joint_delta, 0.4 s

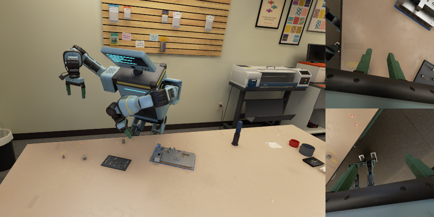R joints 10 128 36 117 126 -82 43, 415 -311 291, 0 0 -100, 0 -100 0, 110. L joints 132 9 -113 101 -71 95 23, 392 84 79, -21 45 -87, 90 43 0, 36. Torso joints 354. Base. Camera 1358 619 731, -88 -29 -38, -34 94 7

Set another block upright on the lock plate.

R505500503498504495499500 L450393483298617545587500 T496 B500500500
